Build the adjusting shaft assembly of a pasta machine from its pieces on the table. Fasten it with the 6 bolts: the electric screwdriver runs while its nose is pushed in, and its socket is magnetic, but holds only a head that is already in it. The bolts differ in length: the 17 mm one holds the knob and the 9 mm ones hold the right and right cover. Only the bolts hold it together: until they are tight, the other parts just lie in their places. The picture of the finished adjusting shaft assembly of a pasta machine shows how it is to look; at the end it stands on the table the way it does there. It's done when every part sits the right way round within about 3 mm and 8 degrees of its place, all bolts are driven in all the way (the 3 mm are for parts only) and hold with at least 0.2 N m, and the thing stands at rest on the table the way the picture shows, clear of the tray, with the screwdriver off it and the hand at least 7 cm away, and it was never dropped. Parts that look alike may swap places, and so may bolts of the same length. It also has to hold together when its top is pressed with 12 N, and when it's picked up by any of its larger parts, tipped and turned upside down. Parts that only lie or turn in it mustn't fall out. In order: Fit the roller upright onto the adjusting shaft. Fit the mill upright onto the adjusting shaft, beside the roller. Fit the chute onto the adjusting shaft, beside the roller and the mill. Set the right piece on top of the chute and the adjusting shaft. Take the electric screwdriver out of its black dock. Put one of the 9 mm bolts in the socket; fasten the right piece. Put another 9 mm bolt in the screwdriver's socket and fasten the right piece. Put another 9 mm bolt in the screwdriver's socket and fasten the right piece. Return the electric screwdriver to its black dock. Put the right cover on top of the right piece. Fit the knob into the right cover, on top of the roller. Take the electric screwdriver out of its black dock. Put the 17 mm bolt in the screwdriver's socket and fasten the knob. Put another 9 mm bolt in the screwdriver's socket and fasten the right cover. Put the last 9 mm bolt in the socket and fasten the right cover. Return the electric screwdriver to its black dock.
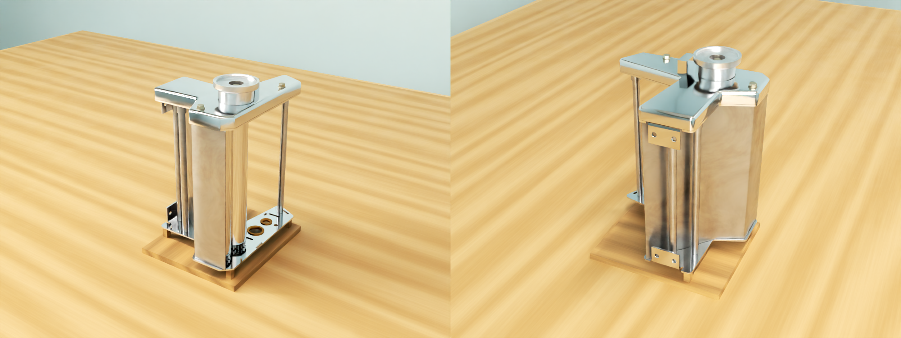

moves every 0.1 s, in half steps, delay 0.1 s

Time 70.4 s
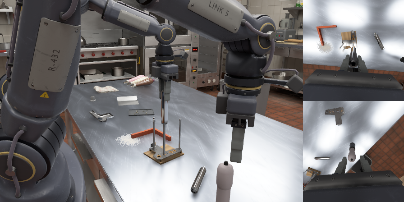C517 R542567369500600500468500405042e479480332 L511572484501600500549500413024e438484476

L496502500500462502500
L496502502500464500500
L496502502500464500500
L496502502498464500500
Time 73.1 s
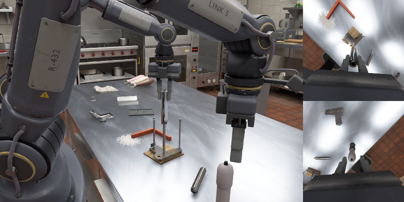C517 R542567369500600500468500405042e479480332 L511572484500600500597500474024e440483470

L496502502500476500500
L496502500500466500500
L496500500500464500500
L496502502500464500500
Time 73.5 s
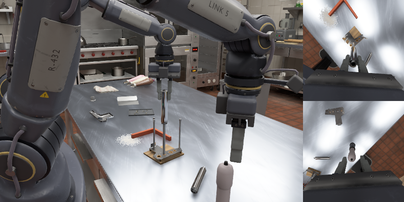C517 R542567369500600500468500405042e479480332 L511572484501600500600499491024e440483469

L498502500500464502500
L498502500500464502500
L496502500500462500500
L496496502500462500500
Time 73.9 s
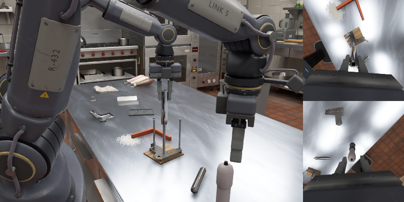C517 R542567369500600500468499405042e479480332 L511573484500600500599500513024e441483467

L496496500500464500500
L498498500500464500500
L498500500500464500500
L498500500500464500500
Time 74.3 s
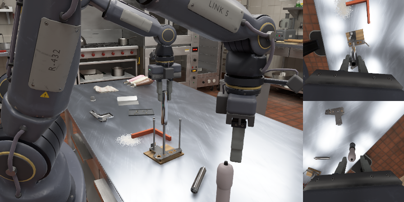C517 R542567369500600500468500405042e479480332 L511573484501600499592500539024e441482465

L498500500502464500500
L498500500502464500500
L498500500500464500500
L498500500500464500500
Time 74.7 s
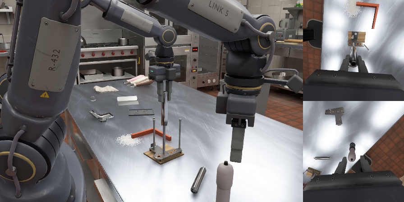C517 R542567369500600500468500405042e479480332 L511574484501600500577500564024e443482462

L498500500500464500500
L496500500500464500500
L496500500500466500500
L498500500500464500500
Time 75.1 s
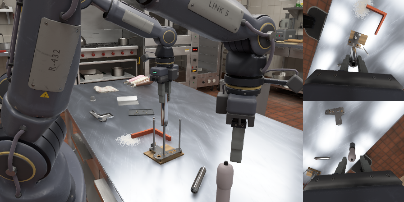C517 R542567369500600500468499405042e479480332 L511575484501600500558500581024e444483460

L498502500500464500500
L498502500500474500500
hold
L498498500
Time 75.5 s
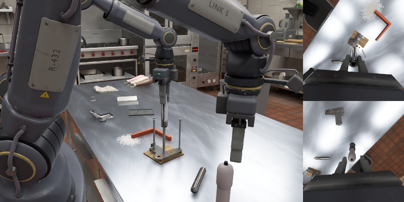C517 R542567369500600500468500405042e479480332 L511575484500600500540500591024e445483459

hold
L498498500500500500500
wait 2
Le505502486
hold
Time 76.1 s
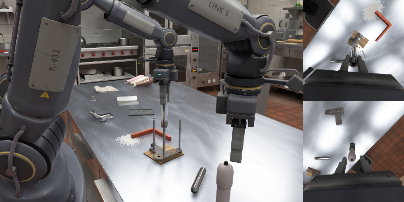C517 R542567369500600500468500405042e479480332 L511576484500600500539500592024e445483459

hold
hold
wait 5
L496498500
L496502498
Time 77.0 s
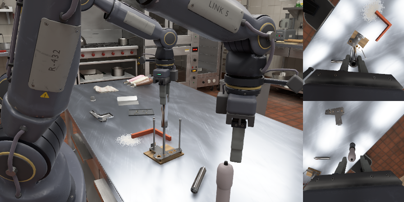C517 R542567369500600500468500405042e479480332 L511576484500600500540500592024e445483457

L496506498
L498510498
L498516500
L498528500
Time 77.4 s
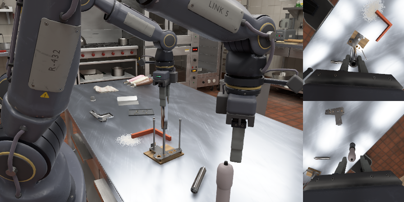C517 R542567369500600500468500405042e479480332 L511578484500600500540500592024e446483457

L496542500
L496550500
L496552500
L496544500
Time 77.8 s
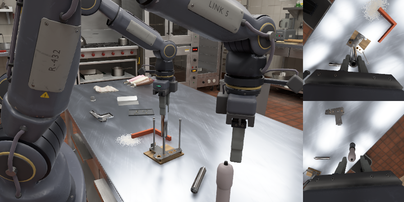C517 R542567369500600500468500405042e479480332 L511587484501600500540500592024e449486457

L496536500
L498526500
L498518500
L498510500
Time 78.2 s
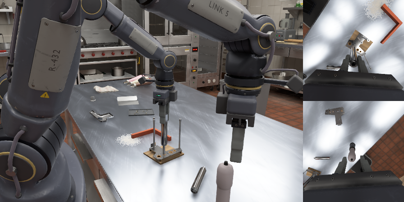C517 R542567369500600500468500405042e479480332 L511595484500600500540500592024e453489458

L498506500
L498502500
L496500498
hold
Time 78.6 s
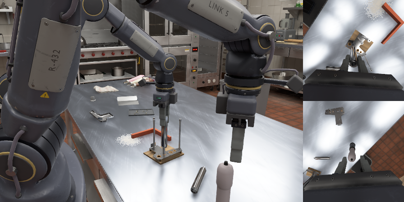C517 R542567369500600500468500405042e479480332 L511597484500600500540500592024e454490458

hold
L498496500
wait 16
L498496500500498500500
L498500500500486500500
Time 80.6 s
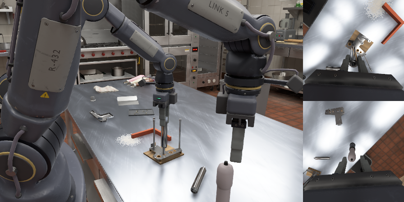C517 R542567369500600500468500405042e479480332 L511597484500600500540500592024e454490458

L500502500500474500500
L498504502500476500500
L496502502
L496504500
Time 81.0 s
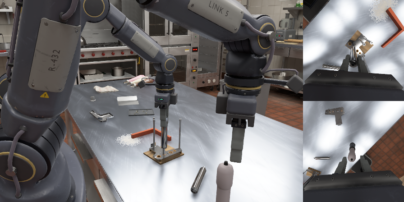C517 R542567369500600500468500405042e479480332 L511598484500600500526500596024e455491457

L496504498
L498504498
L498504500
L500504500
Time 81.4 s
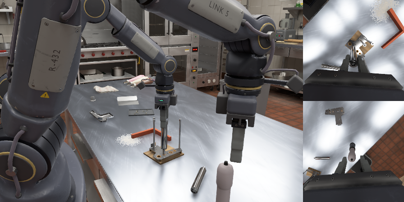C517 R542567369500600500468500405042e479480332 L511599484500600500526500597024e456491456

L498504502
L496502502
L496504500
L496502500
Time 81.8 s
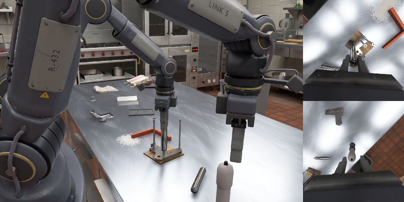C517 R542567369500600500468500405042e479480332 L511600484500600500526500596024e456492457

L498502498
L498504500
L500506500
L498504502
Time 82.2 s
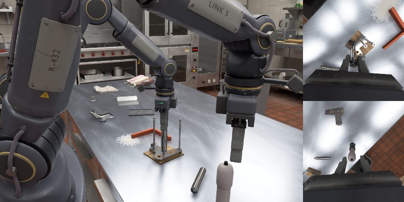C517 R542567369500600500468500405042e479480332 L511601484500600500526500597024e457492457

L496504502
hold
L496504500
hold
L498504498
L498504500
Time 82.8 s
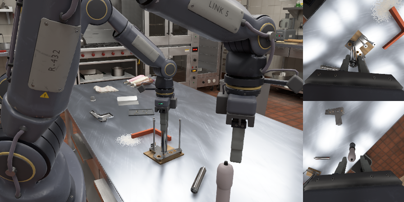C517 R542567369500600500468500405042e479480332 L511602484500600500526500596024e457493457

L498506502
L496504502
hold
hold
L496506500
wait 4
Le512508477
hold
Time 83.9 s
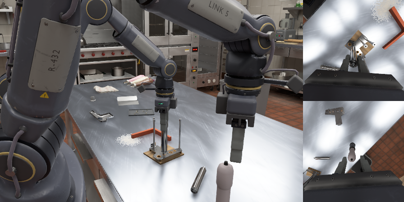C517 R542567369500600500468500405042e479480332 L511602484500600500526500597024e457493457

hold
hold
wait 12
L496504500500508500500
L496504500500522500500
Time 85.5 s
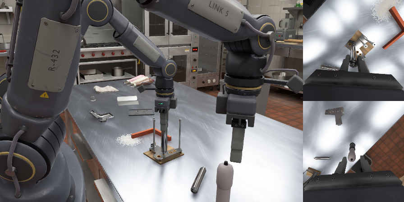C517 R542567369500600500468500405042e479480332 L511602484500600500527500596024e458493454

L496506500500526500500
L496506498500518500500
hold
L498504500
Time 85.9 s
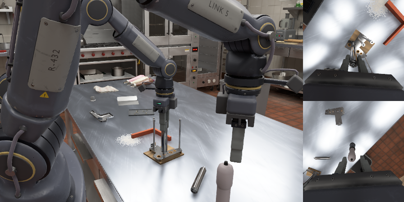C517 R542567369500600500468500405042e479480332 L511602484501600500539500592024e458493455

hold
L496506502
hold
L496504500
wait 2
L498506500
hold
L498504502
L496504502
L494506500
L496504500
L496504498
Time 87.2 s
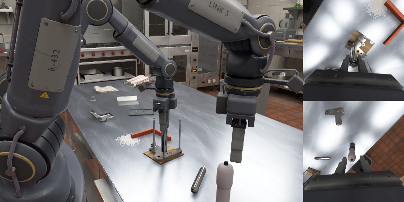C517 R542567369500600500468500405042e479480332 L511602484501600500540500592024e458493456

L498506500
hold
L498504500
L496504500
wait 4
Le509506489
hold
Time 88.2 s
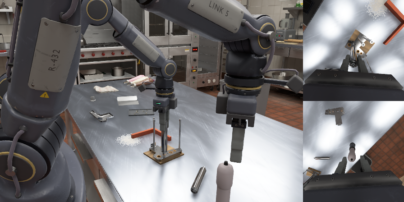C517 R542567369500600500468500405042e479480332 L511602484501600500540500592024e458493455

hold
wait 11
L496504500500502500500
L498504500500514500500
L498504500500528500500
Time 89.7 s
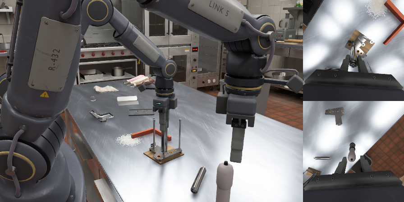C517 R542567369500600500468500405042e479480332 L511602484501600500540500592024e458493454

L498504500500536500500
L498504502500538500500
L496504502500540500500
L496504502500538500500
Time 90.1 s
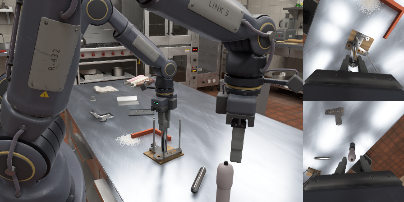C517 R542567369500600500468500405042e479480332 L511602483500600500559500580024e457493456

L496502500500538500500
L498496498500538498500
L498498498500538498500
L498500500500538500500
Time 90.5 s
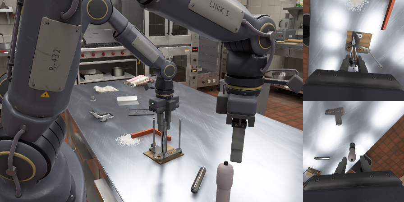C517 R542567369500600500468500405042e479480332 L511603483500600500579500561024e457492459

L498502502500538500500
L498502502500538500500
L496502502500538500500
L496502502500536500500
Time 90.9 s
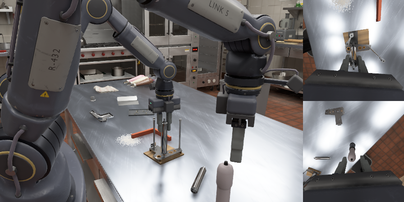C517 R542567369500600500468500405042e479480332 L511603483500600500593500538024e456493462

L498502500500536500500
L498502498500536500500
L500502500500538500500
L500502502500538500500
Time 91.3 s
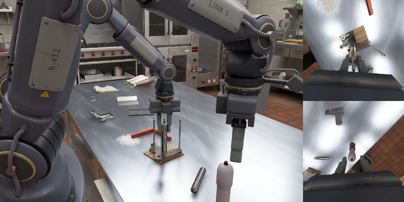C517 R542567369500600500468500405042e479480332 L511605484500600500600500509024e456493466

L498502502500538498500
L498502502500536498500
L496502500500536500500
L498504500500538500500
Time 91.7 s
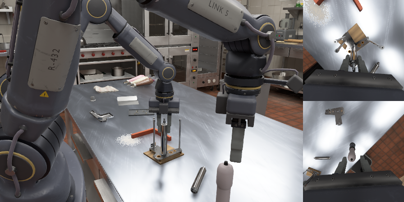C517 R542567369500600500468500405042e479480332 L511605484500600500599500485024e455493468

L498504500500538500500
L500504500500536500500
L498504500500538500500
L498504502500536500500
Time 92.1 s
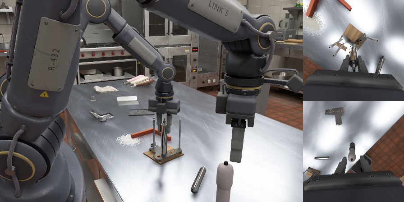C517 R542567369500600500468500405042e479480332 L511605484500600500592500460024e454494471

L498504502500522500500
L498504500500508500500
hold
hold
